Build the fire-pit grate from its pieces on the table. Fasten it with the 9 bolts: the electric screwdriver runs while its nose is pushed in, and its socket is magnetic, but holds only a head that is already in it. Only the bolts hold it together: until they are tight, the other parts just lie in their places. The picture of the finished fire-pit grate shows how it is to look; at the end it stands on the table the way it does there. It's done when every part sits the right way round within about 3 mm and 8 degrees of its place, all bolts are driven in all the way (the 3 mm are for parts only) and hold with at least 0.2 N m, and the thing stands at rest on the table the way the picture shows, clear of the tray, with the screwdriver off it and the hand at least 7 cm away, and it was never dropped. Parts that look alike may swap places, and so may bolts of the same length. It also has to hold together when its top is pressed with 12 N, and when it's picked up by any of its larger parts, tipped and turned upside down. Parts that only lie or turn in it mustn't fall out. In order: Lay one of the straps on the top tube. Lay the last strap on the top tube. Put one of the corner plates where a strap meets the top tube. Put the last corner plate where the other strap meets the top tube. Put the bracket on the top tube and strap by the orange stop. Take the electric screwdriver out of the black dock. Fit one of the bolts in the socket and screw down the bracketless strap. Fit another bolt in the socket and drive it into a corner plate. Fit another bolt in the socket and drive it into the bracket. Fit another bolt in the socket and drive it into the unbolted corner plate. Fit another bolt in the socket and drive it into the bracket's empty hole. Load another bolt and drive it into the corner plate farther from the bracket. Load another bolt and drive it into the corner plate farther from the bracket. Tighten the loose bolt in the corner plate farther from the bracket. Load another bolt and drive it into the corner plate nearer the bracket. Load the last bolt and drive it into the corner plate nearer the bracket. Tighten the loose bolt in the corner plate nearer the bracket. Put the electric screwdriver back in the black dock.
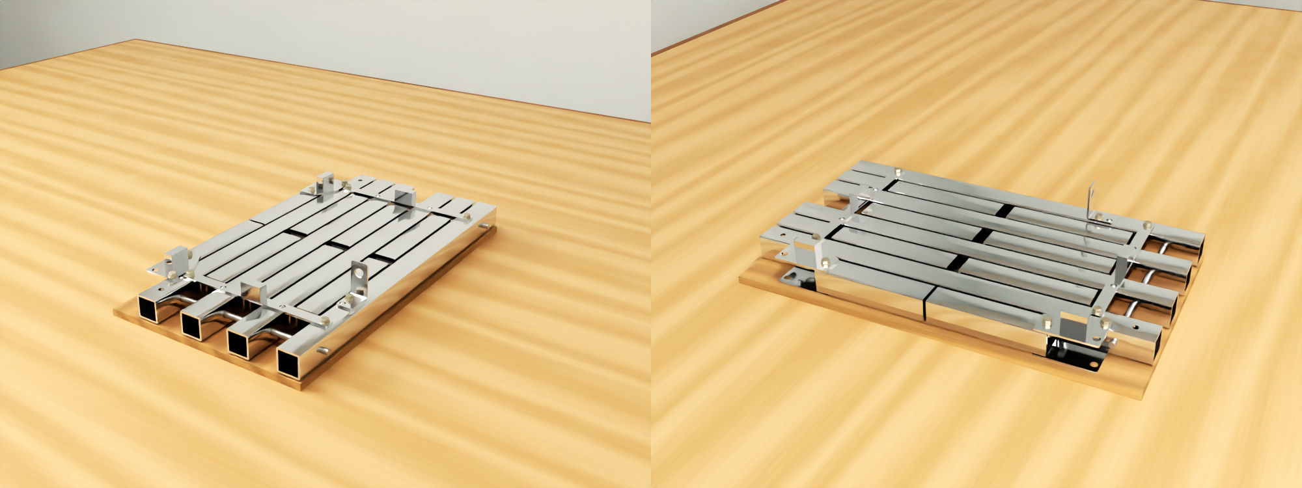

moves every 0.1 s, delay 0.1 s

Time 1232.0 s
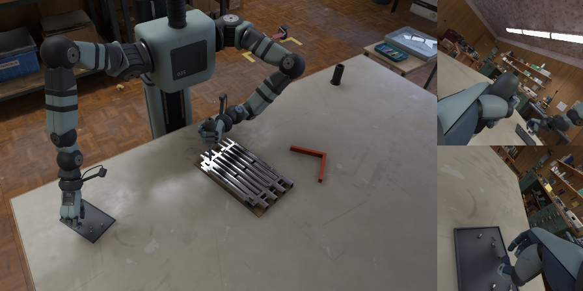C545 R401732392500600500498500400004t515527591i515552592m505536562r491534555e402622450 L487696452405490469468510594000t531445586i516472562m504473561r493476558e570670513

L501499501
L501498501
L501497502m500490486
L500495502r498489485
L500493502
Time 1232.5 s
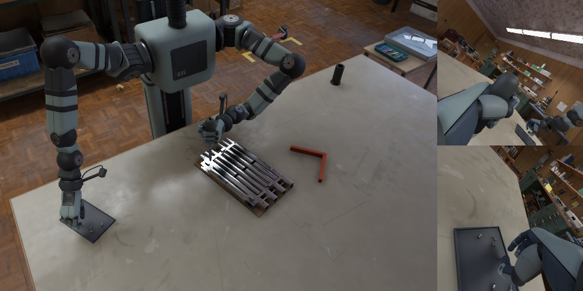C545 R401732392500600500498500400004t515527591i515552592m505536562r491534555e402622450 L487695452406489469468509594000t531446586i516472562m504473561r493476558e570670513

L500492502m501490486
L500493502
L500495502
hold
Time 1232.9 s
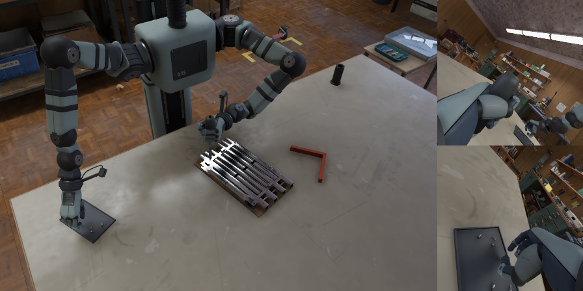C545 R401732392500600500498500400004t515527591i515552592m505536562r491534555e402622450 L487693452406489469468510594000t531445586i516472562m505473561r492476557e571668513

Lr499489485
Li501491482
hold
Lr500489485
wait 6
Lm500490486
Li502492482
hold
hold
hold
hold
Lr499489484
hold
hold
hold
hold
Lr499489485
hold
hold
Lm499490486
hold
hold
hold
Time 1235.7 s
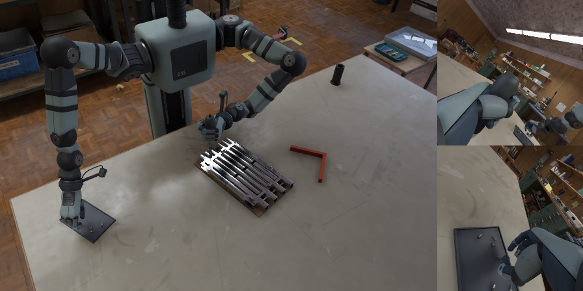C545 R401732392500600500498500400004t515527591i515552592m505536562r491534555e402622450 L487693452405489469468510594000t531446586i516472562m505473561r493476557e571668513

hold
Lm500490486
hold
Lm501490486
hold
hold
hold
hold
hold
hold
hold
hold
hold
hold
hold
hold
hold
hold
Lr499489486
hold
hold
hold
hold
hold
hold
hold
hold
hold
hold
hold
hold
hold
Lm500490486
hold
hold
hold
hold
hold
hold
hold
hold
Lr499489485
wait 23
Li502492481
hold
hold
hold
hold
hold
hold
hold
Lr500489485
hold
hold
Li502492482
hold
hold
Lr499489485
hold
hold
hold
hold
hold
hold
hold
hold
hold
hold
hold
hold
hold
Lr498489485
hold
hold
hold
hold
hold
Lr499489485
hold
hold
Lr500489485
hold
hold
R500501502500501500500
R499505502500503500500
R498510502500503500500
R498512501500503500500
